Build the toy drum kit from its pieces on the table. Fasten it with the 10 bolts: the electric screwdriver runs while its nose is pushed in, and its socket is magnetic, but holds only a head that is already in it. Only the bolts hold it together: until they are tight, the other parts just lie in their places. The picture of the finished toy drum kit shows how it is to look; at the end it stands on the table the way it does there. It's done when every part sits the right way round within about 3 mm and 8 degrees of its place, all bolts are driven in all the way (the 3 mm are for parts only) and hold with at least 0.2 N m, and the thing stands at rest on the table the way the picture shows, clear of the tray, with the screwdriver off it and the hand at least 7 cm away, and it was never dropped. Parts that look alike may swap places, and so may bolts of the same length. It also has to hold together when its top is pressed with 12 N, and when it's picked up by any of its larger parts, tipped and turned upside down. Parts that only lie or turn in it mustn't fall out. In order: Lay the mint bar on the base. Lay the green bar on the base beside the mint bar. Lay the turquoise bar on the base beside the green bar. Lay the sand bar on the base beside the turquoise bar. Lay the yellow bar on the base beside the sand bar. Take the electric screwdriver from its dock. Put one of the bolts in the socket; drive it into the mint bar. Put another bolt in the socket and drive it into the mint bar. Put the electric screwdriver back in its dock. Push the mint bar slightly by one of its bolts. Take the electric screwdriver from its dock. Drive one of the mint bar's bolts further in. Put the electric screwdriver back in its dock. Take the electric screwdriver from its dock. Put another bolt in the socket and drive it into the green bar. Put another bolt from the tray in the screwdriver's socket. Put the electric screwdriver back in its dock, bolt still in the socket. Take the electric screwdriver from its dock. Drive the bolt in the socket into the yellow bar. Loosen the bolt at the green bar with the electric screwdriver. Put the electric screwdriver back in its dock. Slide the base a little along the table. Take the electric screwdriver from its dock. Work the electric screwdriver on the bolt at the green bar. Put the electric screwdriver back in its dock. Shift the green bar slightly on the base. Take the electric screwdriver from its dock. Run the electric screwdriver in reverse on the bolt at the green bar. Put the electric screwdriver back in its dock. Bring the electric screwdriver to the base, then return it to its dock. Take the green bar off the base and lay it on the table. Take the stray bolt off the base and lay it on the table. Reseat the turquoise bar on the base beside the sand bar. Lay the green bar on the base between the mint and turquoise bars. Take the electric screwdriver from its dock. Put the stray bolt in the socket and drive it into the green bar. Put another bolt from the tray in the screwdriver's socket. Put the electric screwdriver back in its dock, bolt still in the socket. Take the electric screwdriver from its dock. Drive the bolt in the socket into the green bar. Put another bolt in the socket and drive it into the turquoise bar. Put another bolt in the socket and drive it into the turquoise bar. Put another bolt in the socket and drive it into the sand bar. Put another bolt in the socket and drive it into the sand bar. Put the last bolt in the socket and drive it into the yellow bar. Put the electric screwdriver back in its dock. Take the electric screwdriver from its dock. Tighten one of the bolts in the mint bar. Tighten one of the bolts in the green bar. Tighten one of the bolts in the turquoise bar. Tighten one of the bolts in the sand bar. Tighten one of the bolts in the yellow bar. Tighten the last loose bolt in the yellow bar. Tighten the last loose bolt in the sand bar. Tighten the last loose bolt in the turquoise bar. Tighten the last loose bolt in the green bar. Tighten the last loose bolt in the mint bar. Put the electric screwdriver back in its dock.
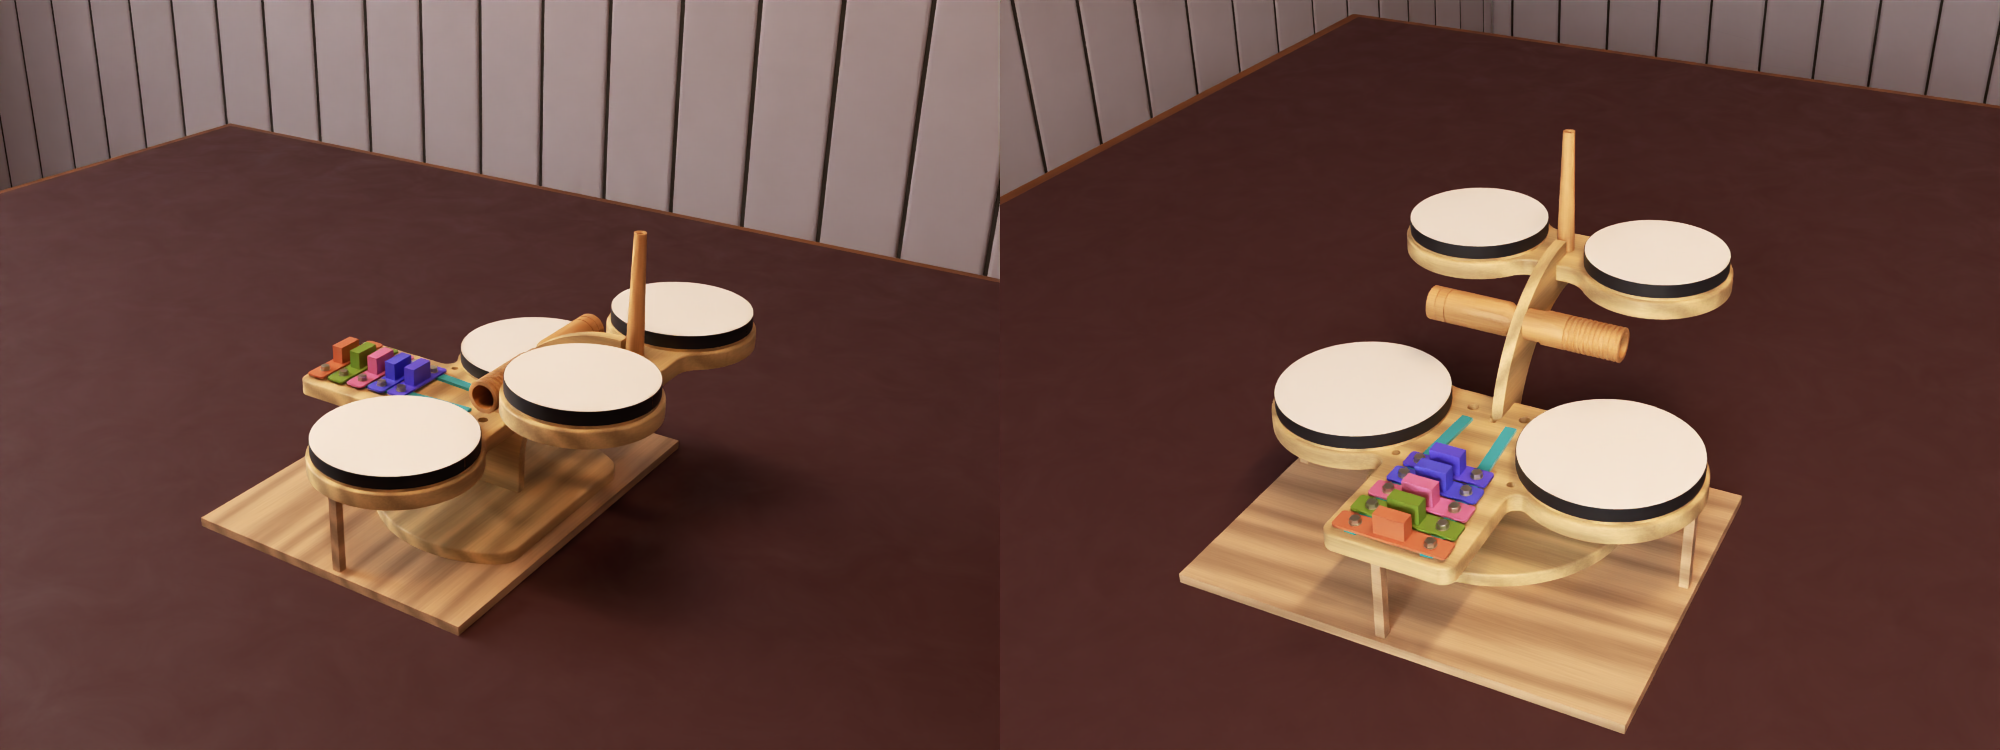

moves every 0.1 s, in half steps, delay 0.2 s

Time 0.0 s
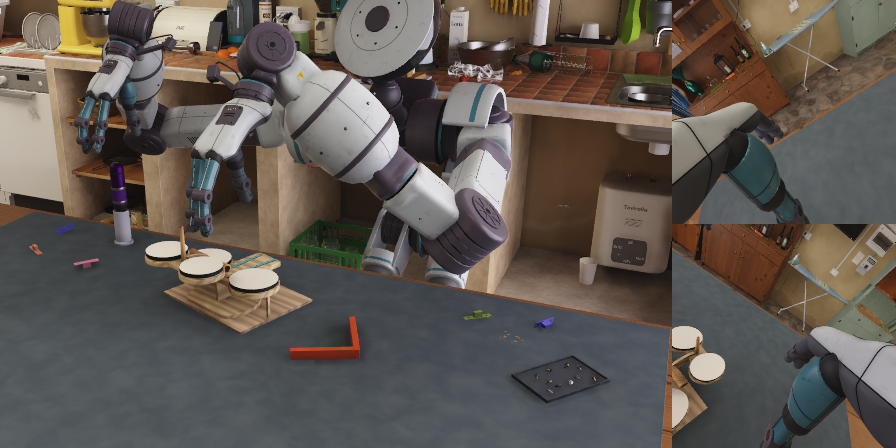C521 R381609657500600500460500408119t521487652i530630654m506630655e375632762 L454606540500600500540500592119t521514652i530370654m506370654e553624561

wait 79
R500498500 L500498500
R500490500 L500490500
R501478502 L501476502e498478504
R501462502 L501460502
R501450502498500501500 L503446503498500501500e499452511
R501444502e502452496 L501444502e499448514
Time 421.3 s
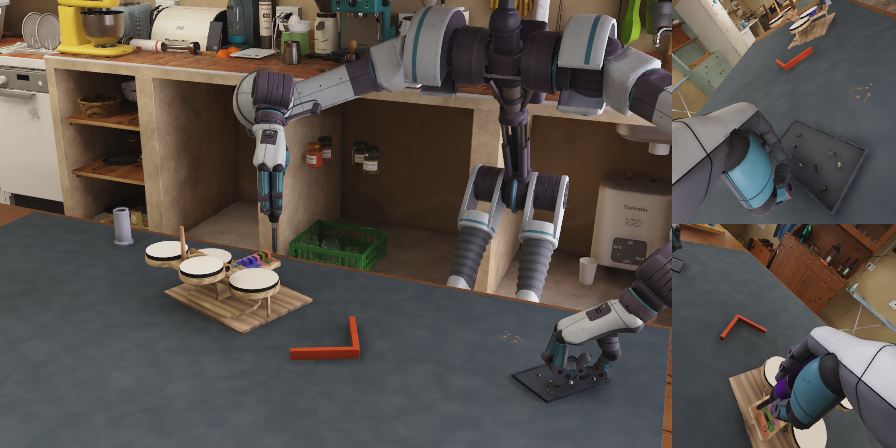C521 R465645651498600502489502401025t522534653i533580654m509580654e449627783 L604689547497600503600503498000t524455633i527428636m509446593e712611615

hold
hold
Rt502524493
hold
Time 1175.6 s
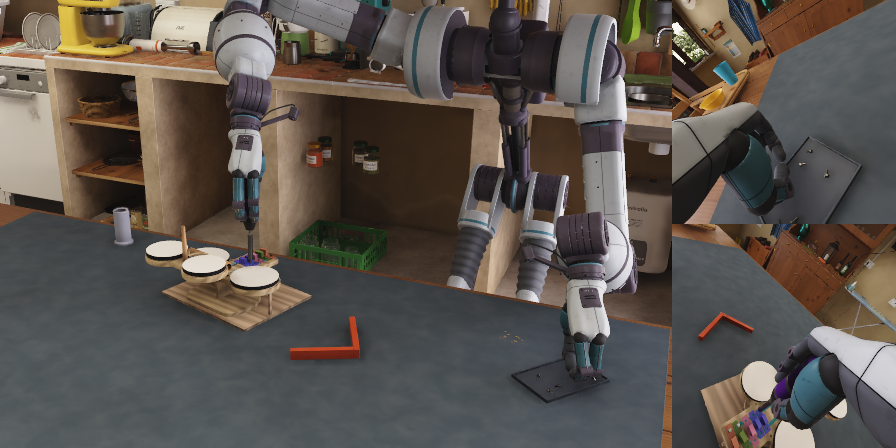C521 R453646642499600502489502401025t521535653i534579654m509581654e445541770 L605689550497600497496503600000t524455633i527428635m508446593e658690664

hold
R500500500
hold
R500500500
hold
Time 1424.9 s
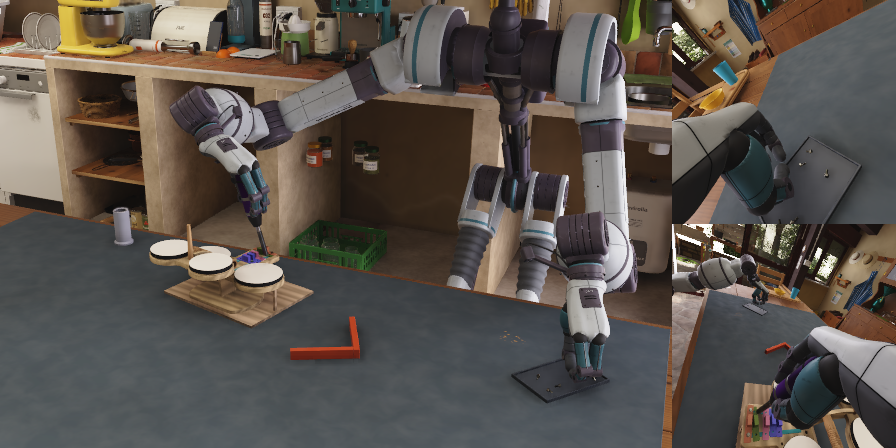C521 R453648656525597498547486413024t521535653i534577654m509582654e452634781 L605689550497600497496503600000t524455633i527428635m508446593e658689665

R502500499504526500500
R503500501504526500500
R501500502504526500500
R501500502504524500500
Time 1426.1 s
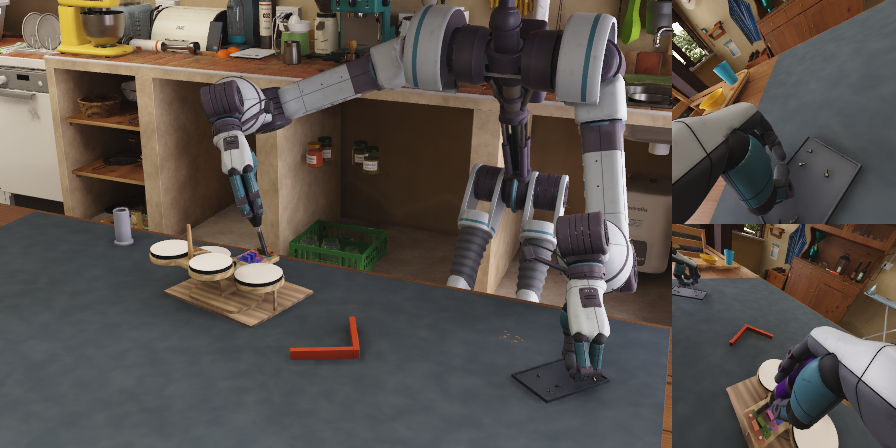C521 R453648656523597497497498400024t521535653i534577654m509582654e451626792 L605689550497600497496503600000t524455633i527428635m508446593e658689665

R502500499504524500500
R500500500506524501500
R500500500506526501500
R500500500506526501500t503524493
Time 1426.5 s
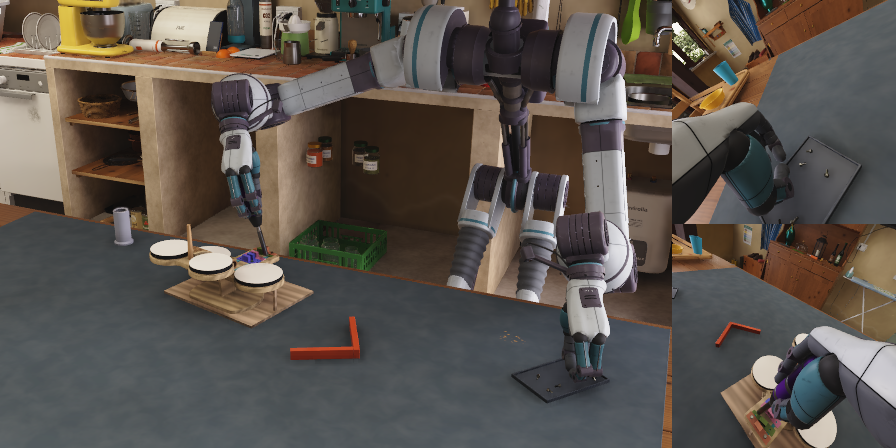C521 R454648656523597497479502402024t521535653i534577654m509582654e450624793 L605689550497600497496503600000t524455633i527428635m508446593e658689665

R501500497506524501500
R501500497506524501500
R501500497503518501500
Ri498491497
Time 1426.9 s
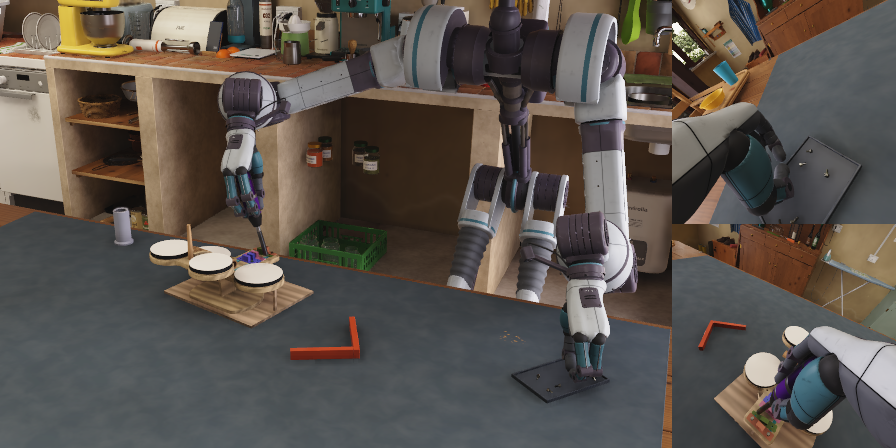C521 R454648656522597497462506408024t521535653i534577654m509582654e450623792 L605689550497600497496503600000t524455633i527428635m508446593e658689665

R501500502500502500500
hold
hold
hold
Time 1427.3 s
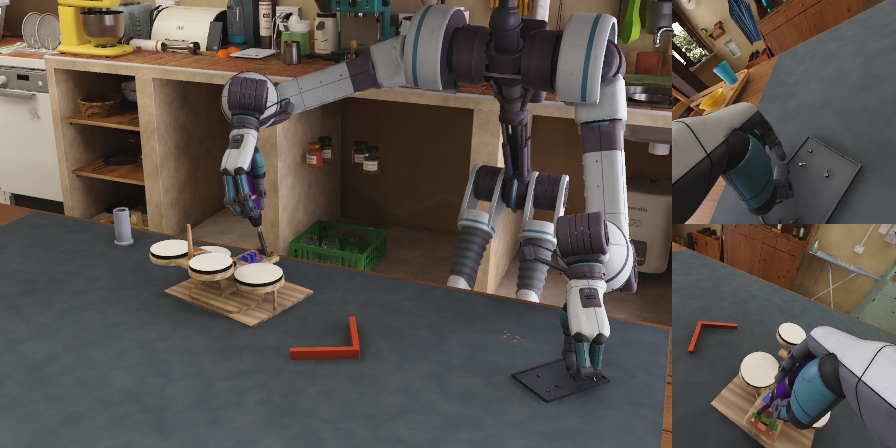C521 R454648656522597497456507411024t521535653i534577654m509582654e450623792 L605689550497600497496503600000t524455633i527428635m508446593e658689665

hold
hold
hold
Re507520493
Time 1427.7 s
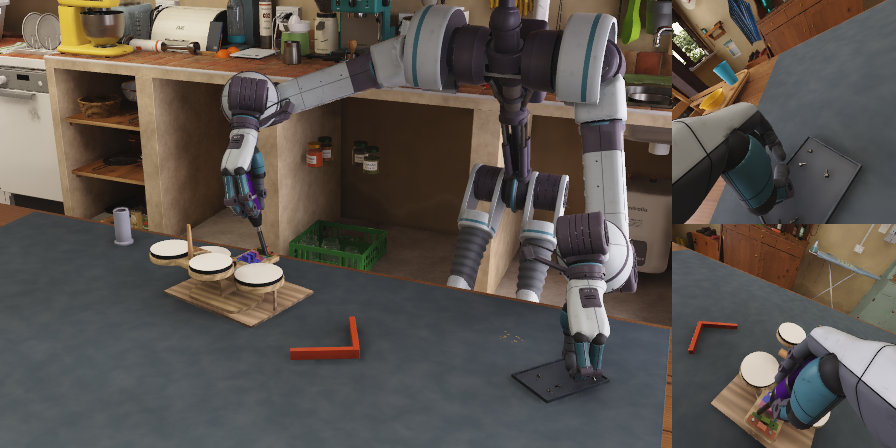C521 R454648656522598497456507410024t521535653i534577654m509582654e450623792 L605689550497600497496503600000t524455633i527428635m508446593e658689665

hold
hold
hold
hold
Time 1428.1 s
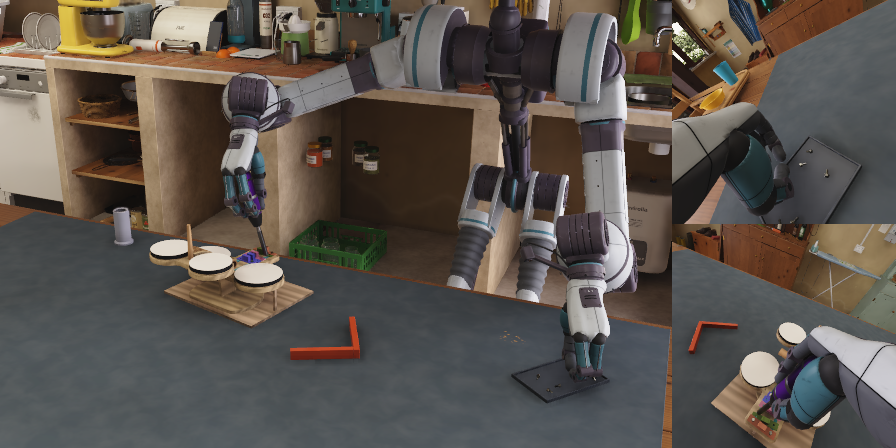C521 R454648656522597497456507410024t521535653i534577654m509582654e451626791 L605689550497600497496503600000t524455633i527428635m508446593e658689665

hold
hold
hold
hold
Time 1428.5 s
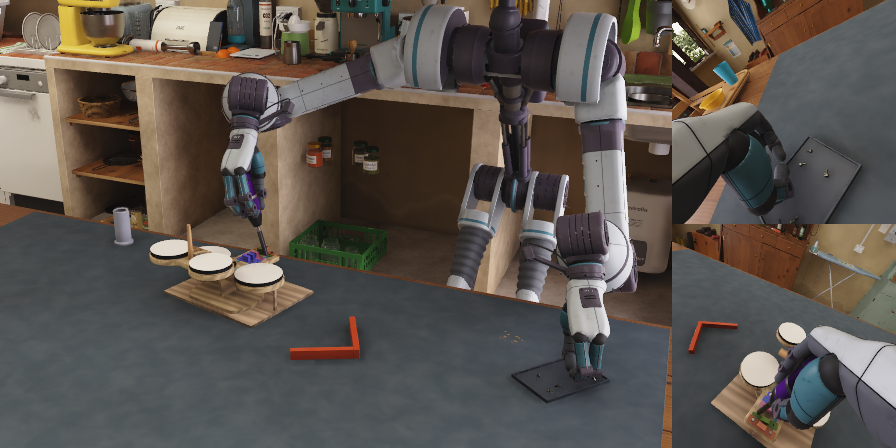C521 R454648656522598497456507410024t521535653i534577654m509582654e451626791 L605689550497600497496503600000t524455633i527428635m508446593e658689665

hold
hold
hold
hold
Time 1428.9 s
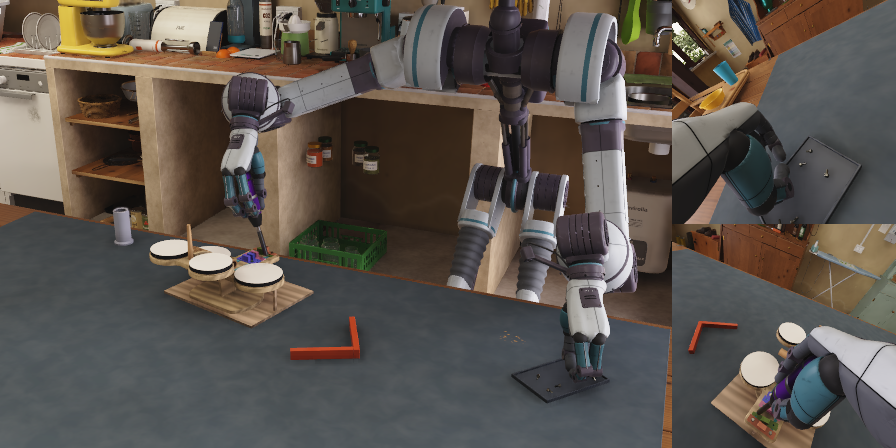C521 R454648656522598497456507410024t521535653i534577654m509582654e451626791 L605689550497600497496503600000t524455633i527428635m508446593e658689665

hold
hold
hold
hold
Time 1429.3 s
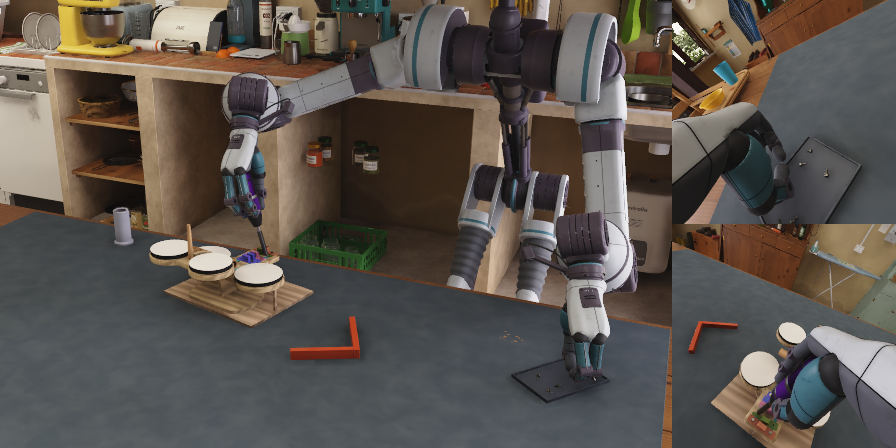C521 R454648656522598497456507410024t521535653i534577654m509582654e451626791 L605689550497600497496503600000t524455633i527428635m508446593e658689665

hold
hold
hold
hold
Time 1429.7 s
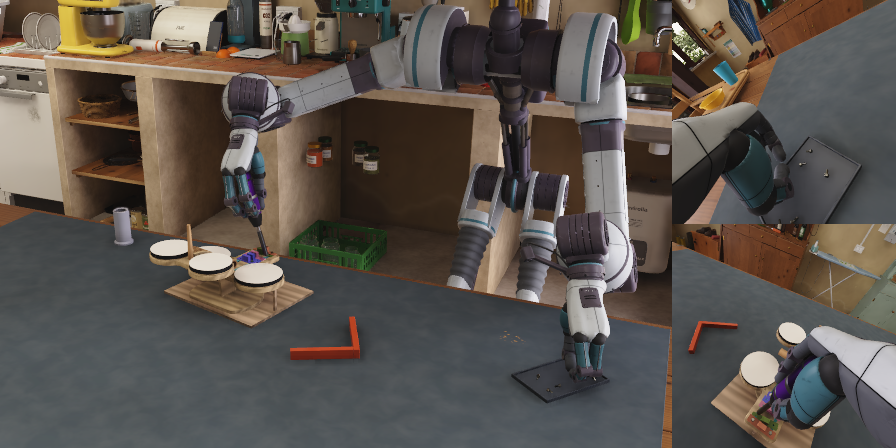C521 R454648656522598497456507410024t521535653i534577654m509582654e451626791 L605689550497600497496503600000t524455633i527428635m508446593e658689665

hold
hold
hold
hold
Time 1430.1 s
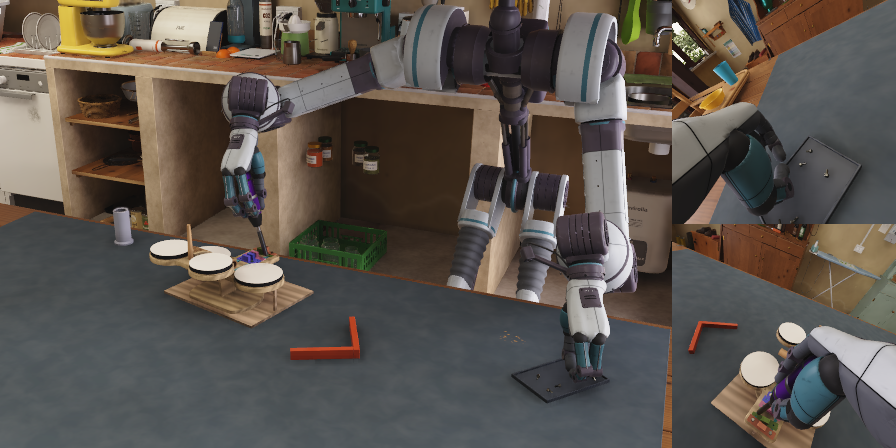C521 R454648656522598497456507410024t521535653i534577654m509582654e451626791 L605689550497600497496503600000t524455633i527428635m508446593e658689665

hold
hold
hold
hold
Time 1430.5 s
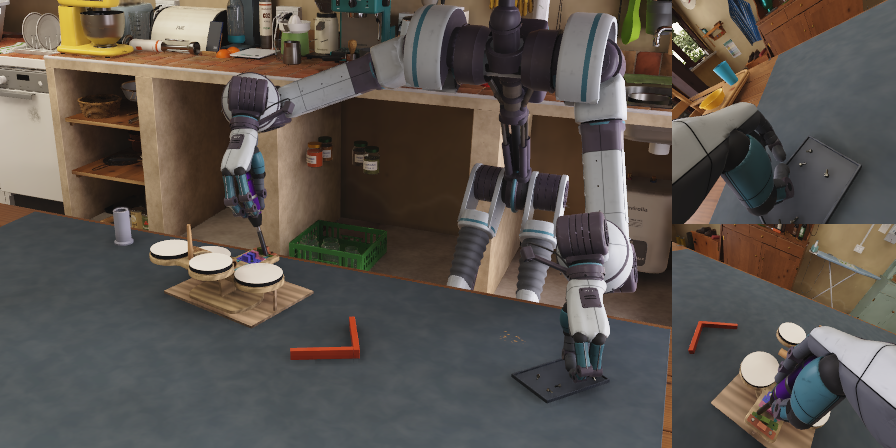C521 R454648656522598497456507410024t521535653i534577654m509582654e451626791 L605689550497600497496503600000t524455633i527428635m508446593e658689665

hold
hold
hold
hold
hold
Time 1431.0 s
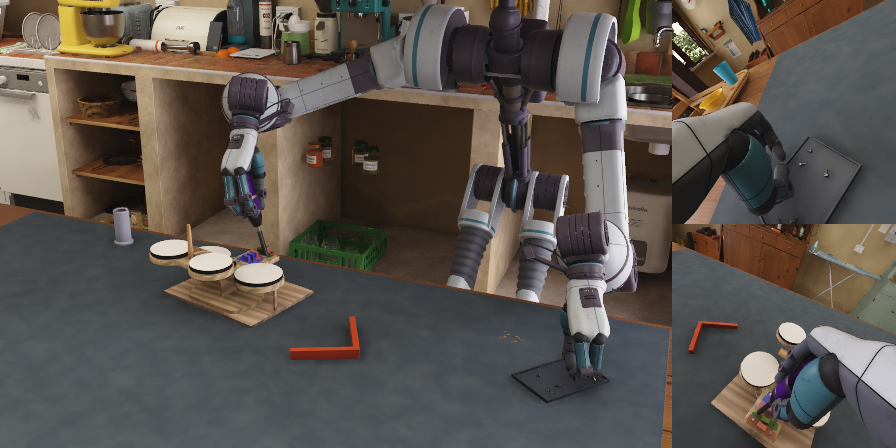C521 R454648656522598497456507410024t521535653i534577654m509582654e451626791 L605689550497600497496503600000t524455633i527428635m508446593e658689665

hold
hold
hold
hold
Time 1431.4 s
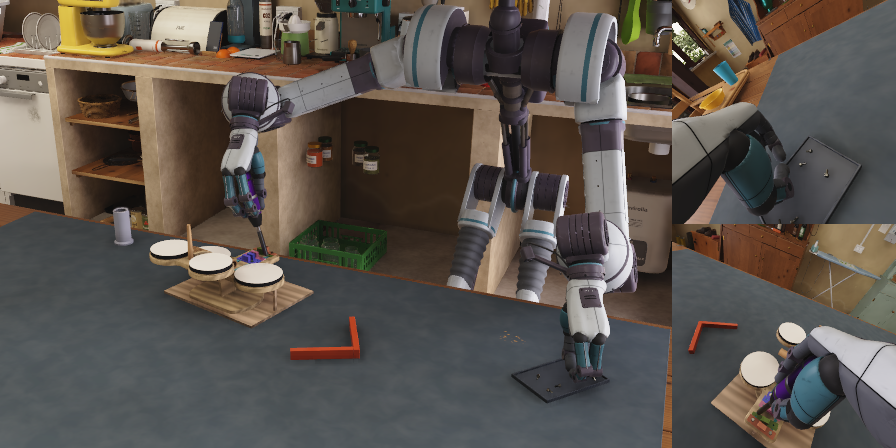C521 R454648656522598497456507410024t521535653i534577654m509582654e451626791 L605689550497600497496503600000t524455633i527428635m508446593e658689665

hold
hold
hold
hold
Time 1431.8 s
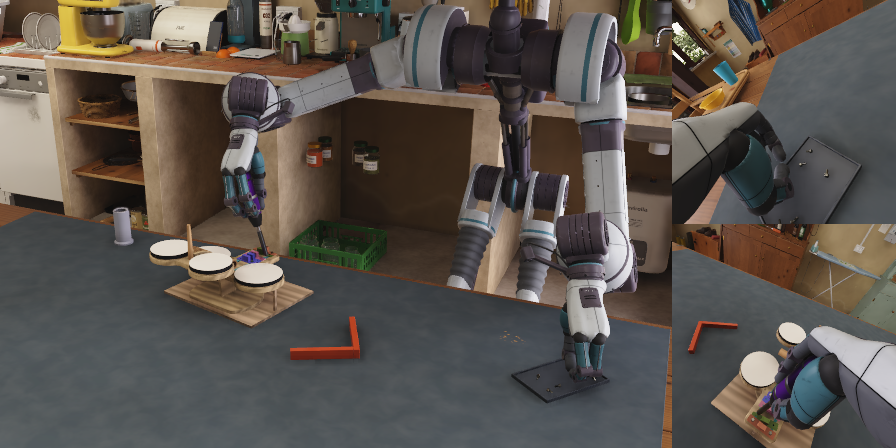C521 R454648656522598497456507410024t521535653i534577654m509582654e451626791 L605689550497600497496503600000t524455633i527428635m508446593e658689665

hold
hold
hold
hold
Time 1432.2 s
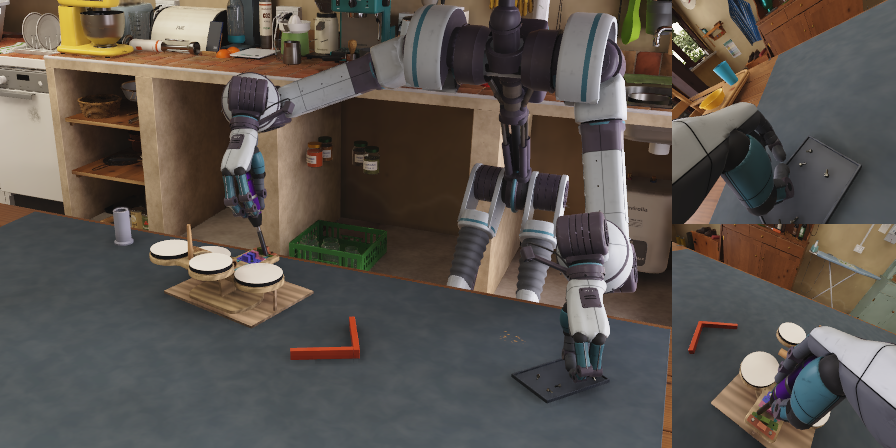C521 R454648656522598497456507410024t521535653i534577654m509582654e451626791 L605689550497600497496503600000t524455633i527428635m508446593e658689665

hold
hold
hold
hold
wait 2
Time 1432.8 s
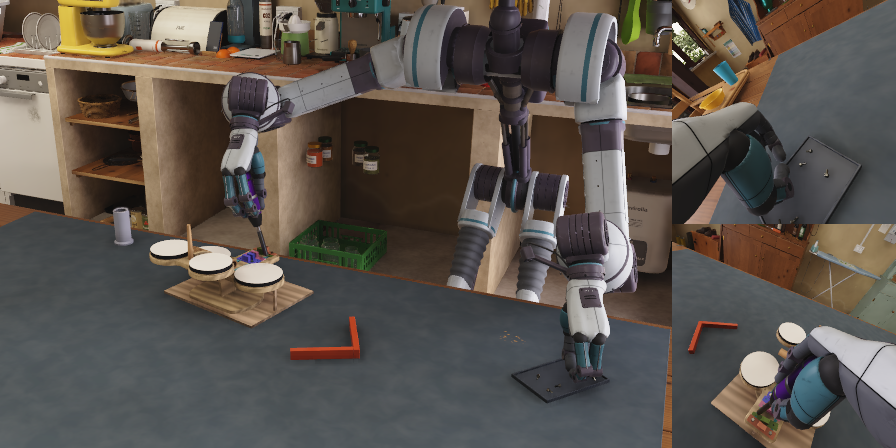C521 R454648656522598497456507410024t521535653i534577654m509582654e451626791 L605689550497600497496503600000t524455633i527428635m508446593e658689665

hold
hold
R500498500
R500496500
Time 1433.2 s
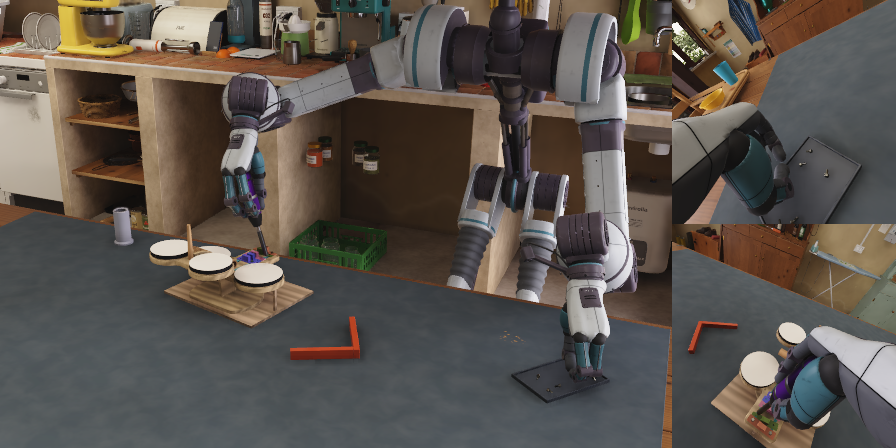C521 R454648656522598497456507410024t521535653i534577654m509582654e451626791 L605689550497600497496503600000t524455633i527428635m508446593e658689665

R498494501
R498492501
hold
R499492498498494501500
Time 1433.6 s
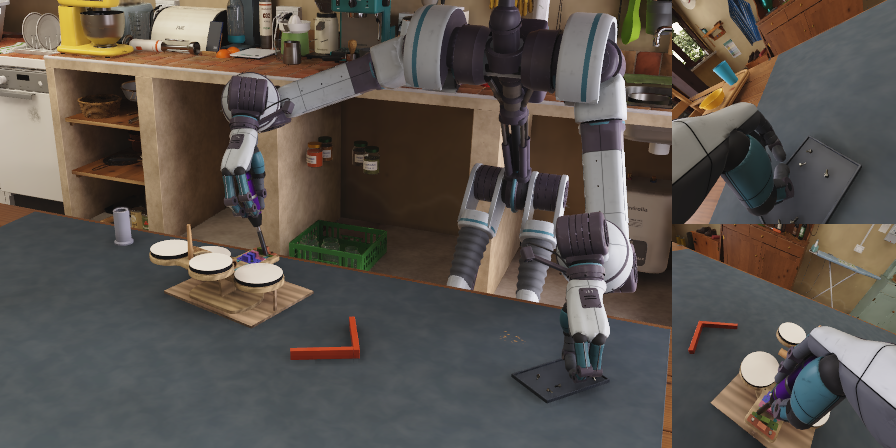C521 R453648656522597497456507410024t522535653i534577654m509582654e451626791 L605689550497600497496503600000t524455633i527428635m508446593e658689665

R500492500496480500500
R500494500493470500500
R499498503490466499500
R501498502490464499500
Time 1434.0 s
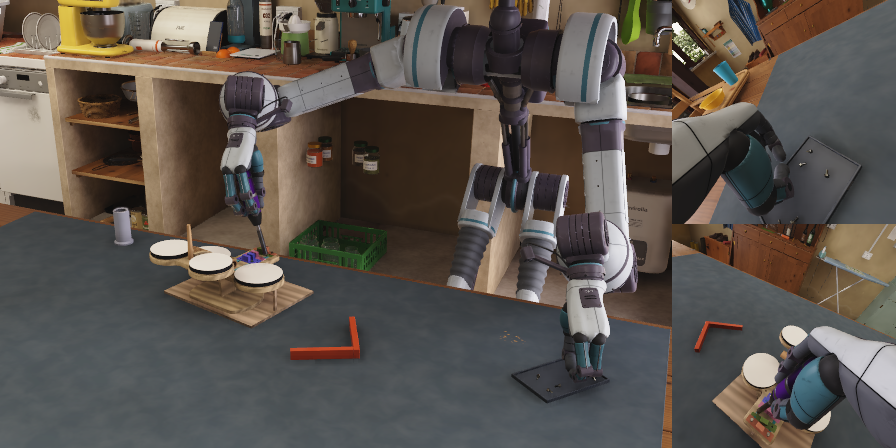C521 R453647656522598497467505406024t522535653i534578654m509581653e451625792 L605689550497600497496503600000t524455633i527428635m508446593e658689665

R501498502491464501500
R501498502493464500500
R500498500493466500500
R500496500492466498500
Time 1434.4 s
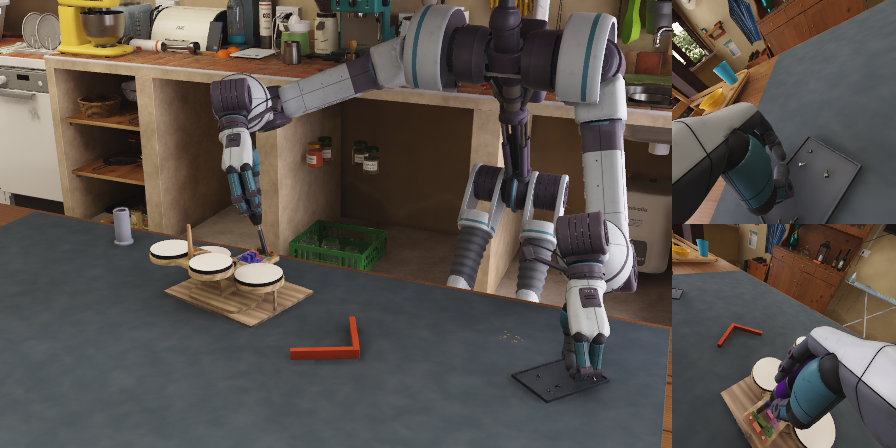C521 R454647656523597497493498400024t522535653i534578654m509581653e451627792 L605689550497600497496503600000t524455633i527428635m508446593e658689665

R499498503493466500500t501524492
R497498502493466500500
R498498501493464500500
R500498500493464500500t501525492
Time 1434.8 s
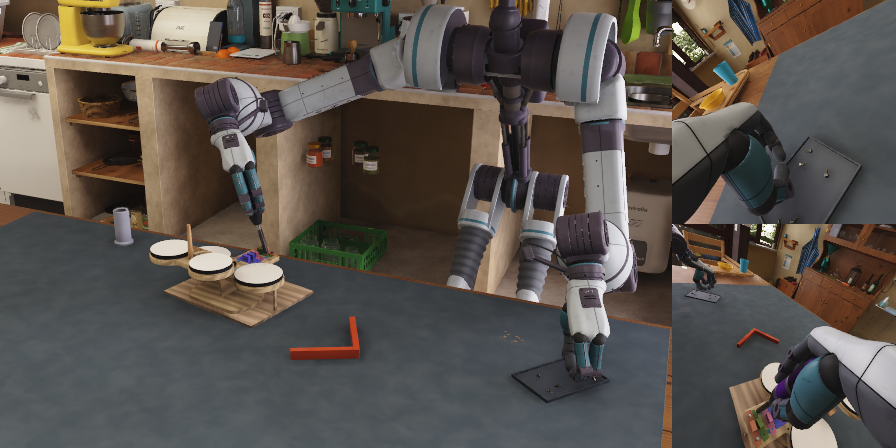C521 R453647656523597497518492402024t522535653i534578654m509581653e452630789 L605689550497600497496503600000t524455633i527428635m508446593e658689665

R500498500493466500500
R498498501493466500500
R499496503493466500500
R499496503493464500500
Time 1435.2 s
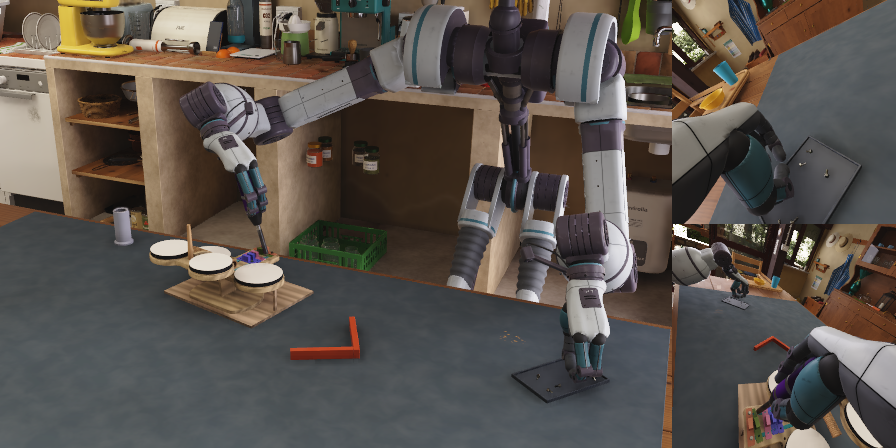C521 R453647656524597497545486412024t522535653i534578654m509582653e452633783 L605689550497600497496503600000t524455633i527428635m508446593e658689665

R498498501493464500500
R499496498493466500500
R500498500493466500500
R500498500496472500500
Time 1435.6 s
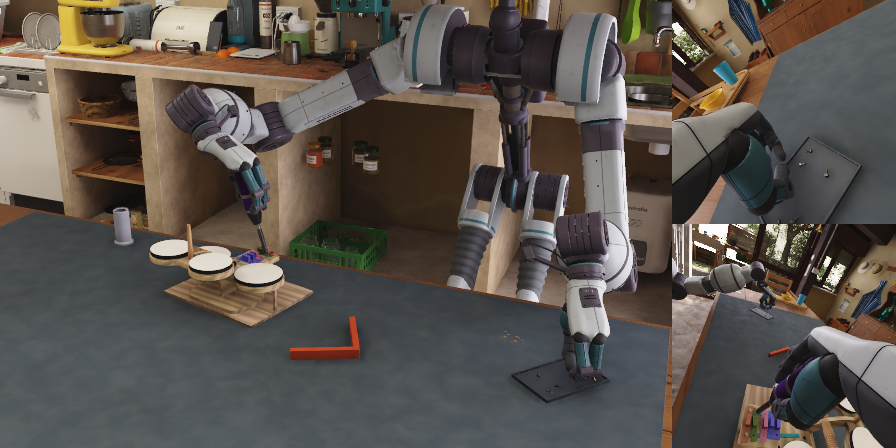C521 R453647657525597497563481425024t522535653i534577654m509582653e452636775 L605689550497600497496503600000t524455633i527428635m508446593e658689665

hold
hold
hold
hold
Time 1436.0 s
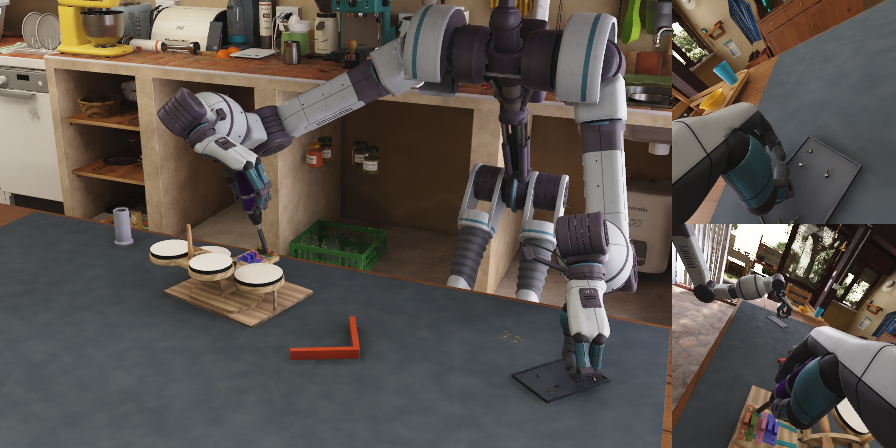C521 R453647656525597498572480434024t522535653i534577654m509582653e452636770 L605689550497600497496503600000t524455633i527428635m508446593e658689665

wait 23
Rt501525492
hold
hold
hold
hold
hold
hold
hold
hold
hold
hold
hold
hold
hold
hold
hold
hold
hold
Rt500525492
hold
hold
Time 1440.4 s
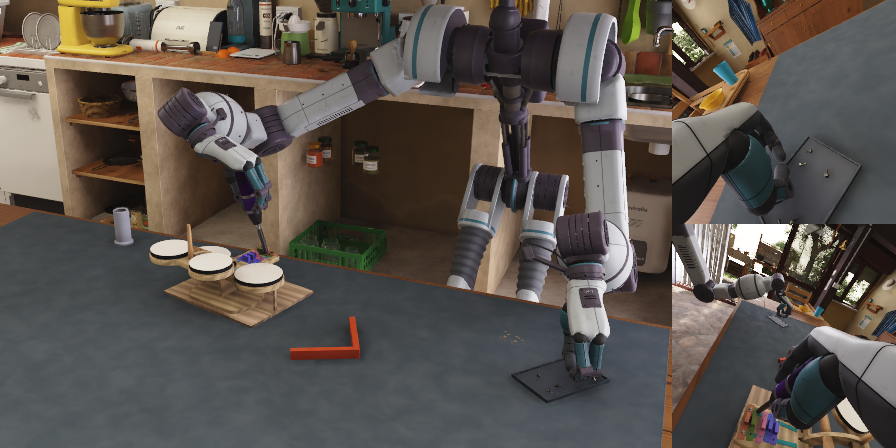C521 R453647657525597499572480433024t522535653i534577654m509582653e452636770 L605689550497600497496503600000t524455633i527428635m508446593e658689665

Ri498491497
Rt502525492
hold
hold
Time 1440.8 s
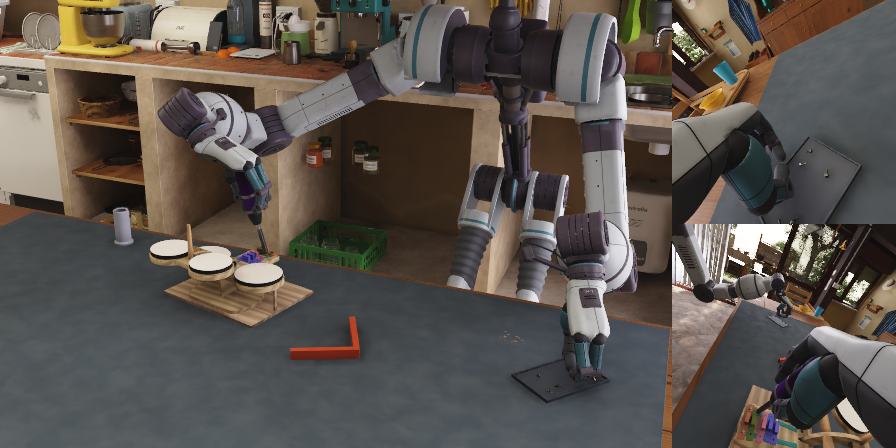C521 R453647657525597499572480433024t521535653i534577654m509582654e452636770 L605689550497600497496503600000t524455633i527428635m508446593e658689665

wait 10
R500496500
hold
R498494501
hold
R497496499
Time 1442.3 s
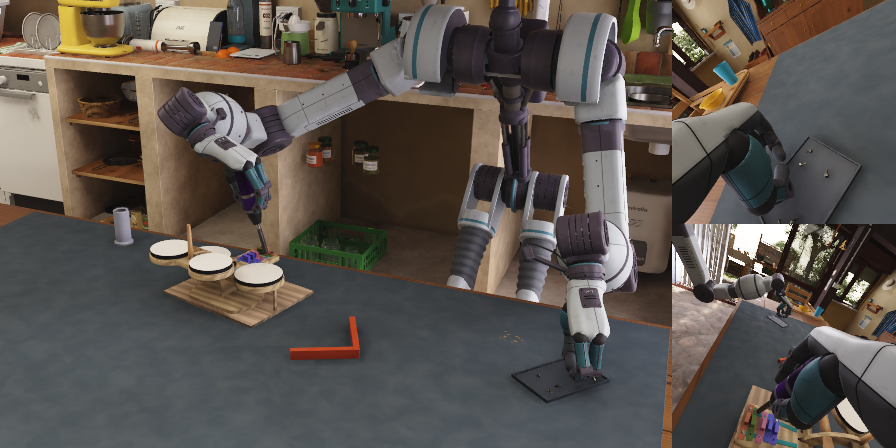C521 R453647657525597499572480433024t521535653i533577654m509582654e452636770 L605689550497600497496503600000t524455633i527428635m508446593e658689665

hold
R498498501
hold
hold
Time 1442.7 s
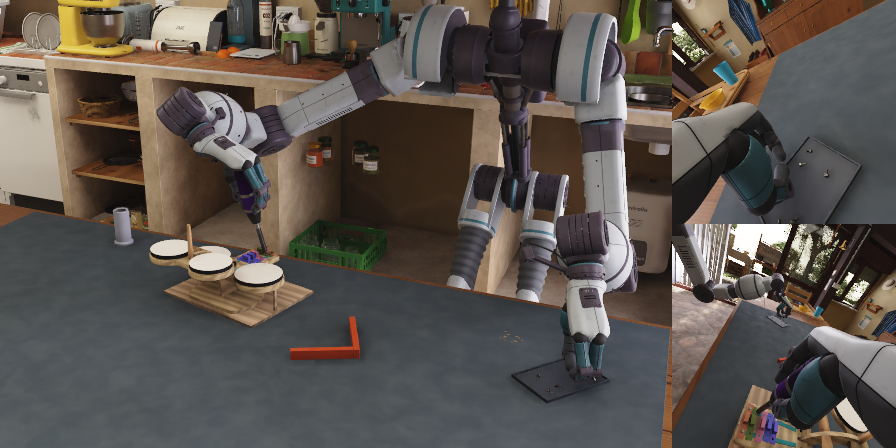C521 R453646656525597499572480433024t521535653i533577654m509582654e452636770 L605689550497600497496503600000t524455633i527428635m508446593e658689665

hold
Rt503525492
hold
hold
Ri498490497
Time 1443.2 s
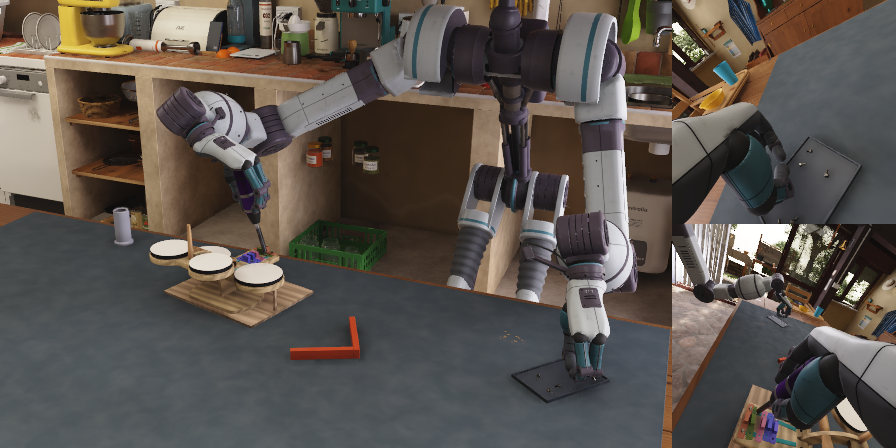C521 R452646657525597499572480433024t521535653i533578654m509582654e452636770 L605689550497600497496503600000t524455633i527428635m508446593e658689665

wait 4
Rt501525492
hold
hold
hold
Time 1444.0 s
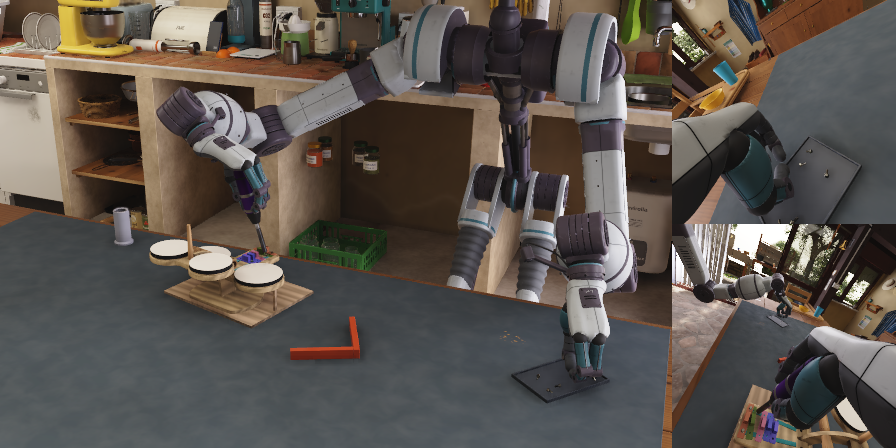C521 R452646657525597499572480433024t521535653i533578654m509582654e452636770 L605689550497600497496503600000t524455633i527428635m508446593e658689665

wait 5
R502500499
hold
R503500501
R501500502
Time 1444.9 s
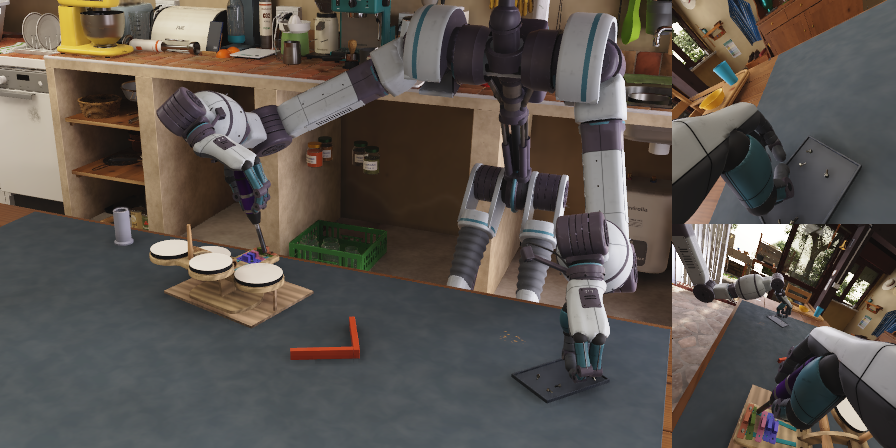C521 R453647657525597499572480433024t521535653i533578654m509582654e452636770 L605689550497600497496503600000t524455633i527428635m508446593e658689665

hold
R500500500
R500500500
R500502500
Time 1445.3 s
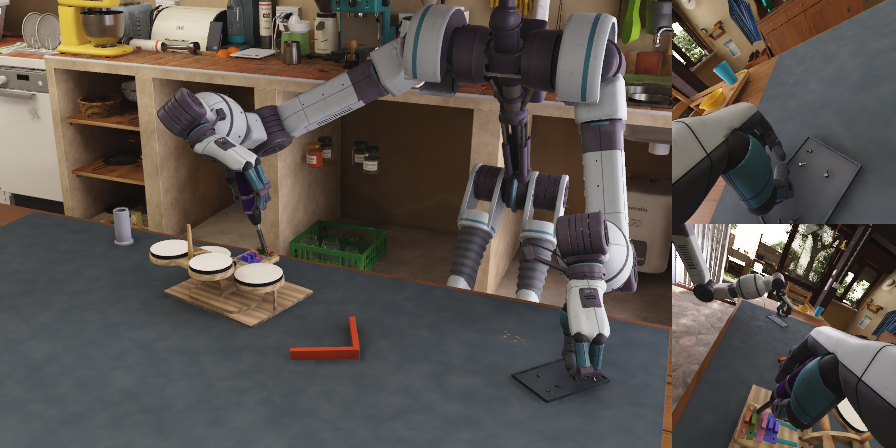C521 R453647657525597498572480433024t521535653i533578654m509582654e452636771 L605689550497600497496503600000t524455633i527428635m508446593e658689665

hold
hold
hold
hold
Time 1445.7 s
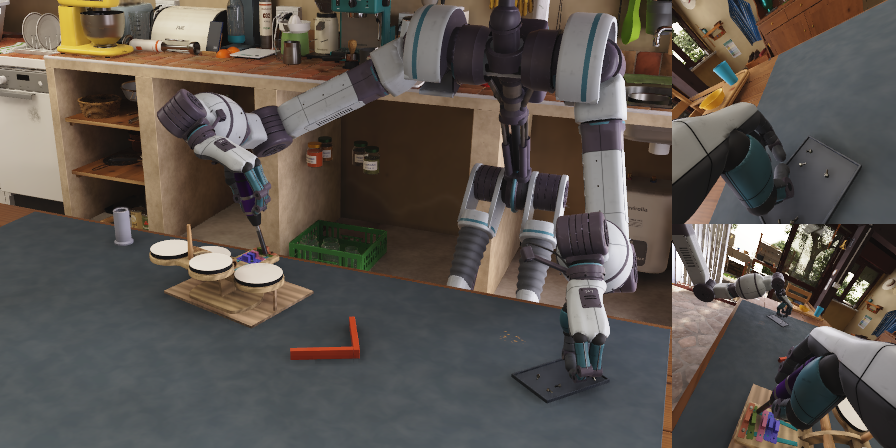C521 R453648657525597499572480433024t521535653i533578654m509582654e452636771 L605689550497600497496503600000t524455633i527428635m508446593e658689665

hold
Re509516492
hold
R503500501
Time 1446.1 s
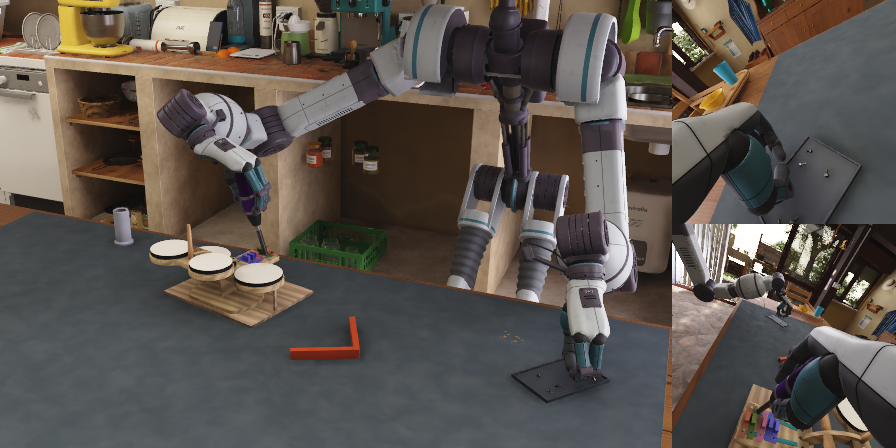C521 R453648657525597498572480433024t521535653i533578654m509582654e453637770 L605689550497600497496503600000t524455633i527428635m508446593e658689665

R500500500498498501500
hold
hold
hold
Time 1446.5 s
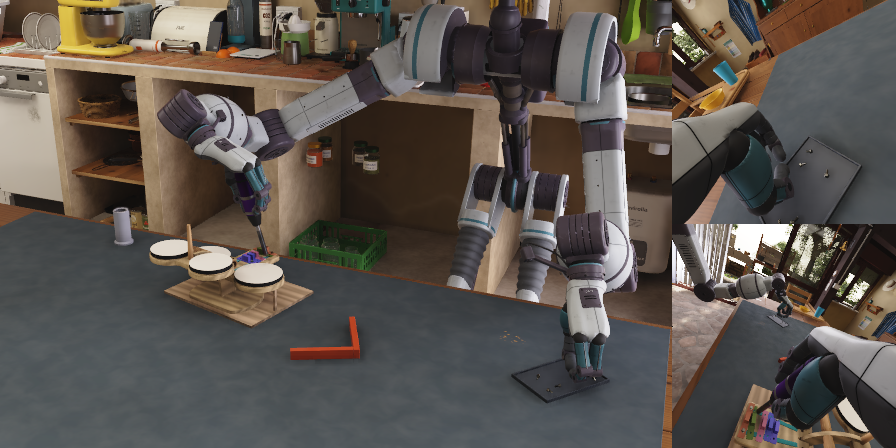C521 R453648657525597498572480434024t521535653i533578654m509582653e453639769 L605689550497600497496503600000t524455633i527428635m508446593e658689665

hold
hold
hold
hold
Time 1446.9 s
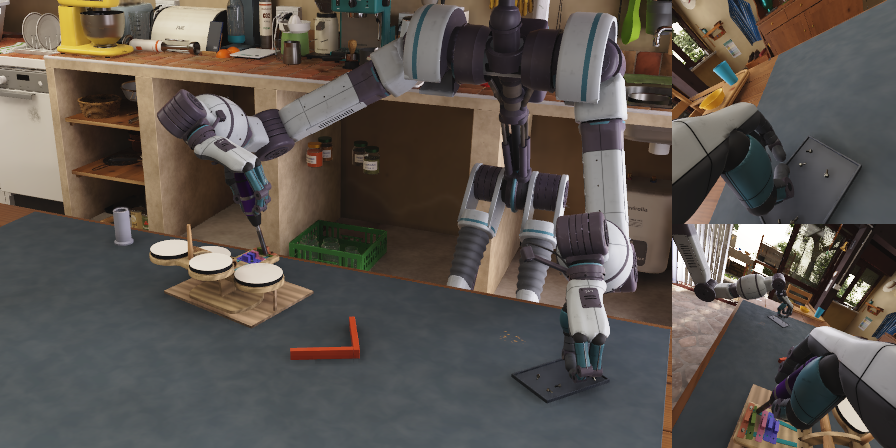C521 R453648657525597498573480434024t521535653i533578654m509582653e453639769 L605689550497600497496503600000t524455633i527428635m508446593e658689665

hold
Re502508496
hold
hold
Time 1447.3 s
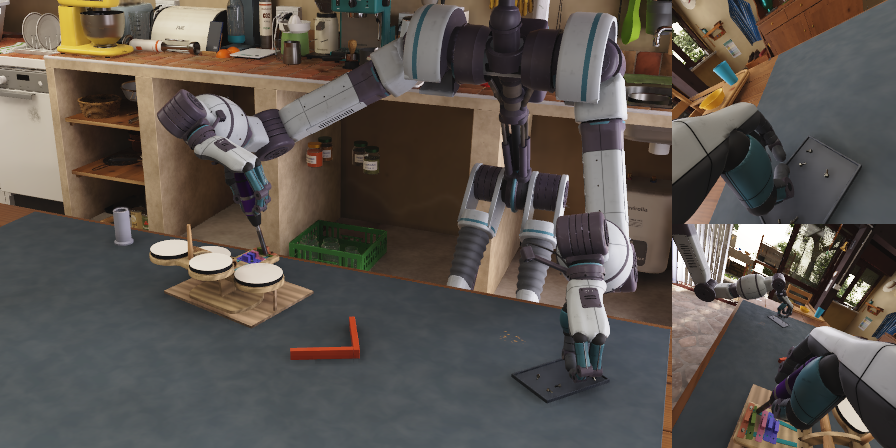C521 R453648657525597498572480434024t521535653i533578654m509582653e454639769 L605689550497600497496503600000t524455633i527428635m508446593e658689665

Rt501526492
hold
hold
hold
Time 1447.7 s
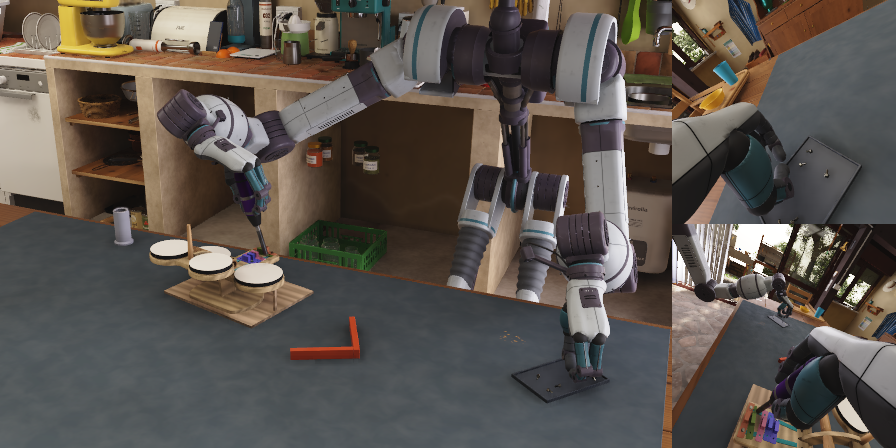C521 R453648657525597498573480434024t521535653i533578654m509582653e454640769 L605689550497600497496503600000t524455633i527428635m508446593e658689665

Rt501525492
hold
hold
hold
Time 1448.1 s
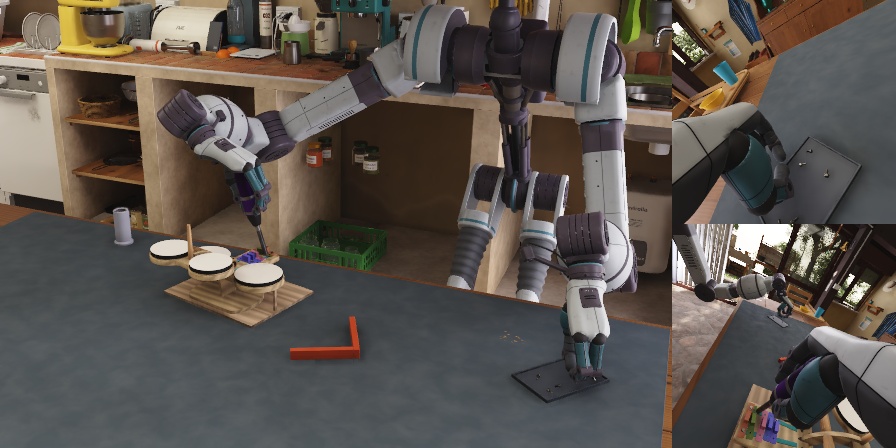C521 R453648657525597498573480434024t521535653i533578654m509582653e454640769 L605689550497600497496503600000t524455633i527428635m508446593e658689665

hold
hold
hold
hold
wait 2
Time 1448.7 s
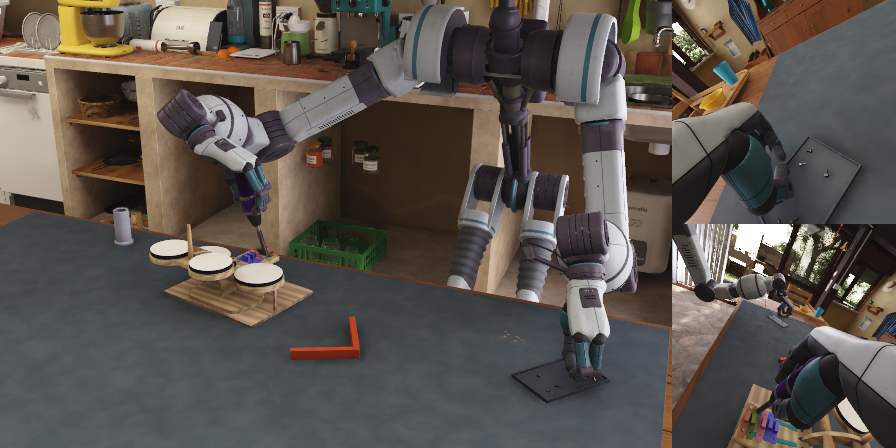C521 R453648657525597498573480434024t521535653i533578654m509582653e454640769 L605689550497600497496503600000t524455633i527428635m508446593e658689665

hold
hold
hold
hold
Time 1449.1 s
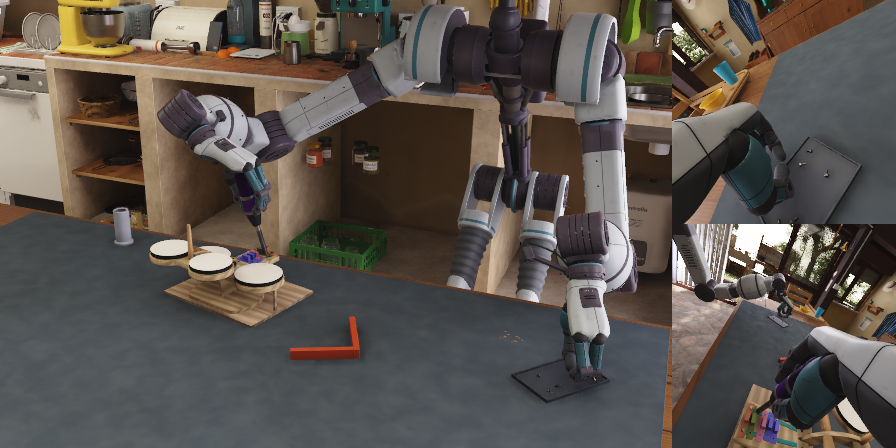C521 R453648657525597498573480434024t521535653i533578654m509582653e454640769 L605689550497600497496503600000t524455633i527428635m508446593e658689665

hold
hold
hold
hold
